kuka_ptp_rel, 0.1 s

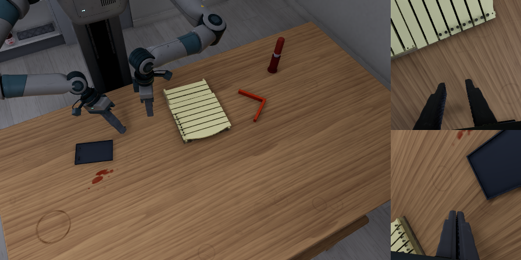R joints 79 44 -104 122 -136 53 -30, 580 -108 58, 41 36 -84, -71 -45 -54, 2. L joints 73 18 -77 99 -105 100 149, 576 22 115, 0 0 -100, 94 -33 0, 36. Torso joints 684. Base. Camera 1363 -198 1133, -50 27 -82, 46 89 2

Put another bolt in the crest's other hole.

R: PTP_REL {A1 -1.49, A2 0.44, A3 1.50, A4 -0.54, A5 1.37, A6 -2.86, A7 4.36}
R: GRIP(0.0)
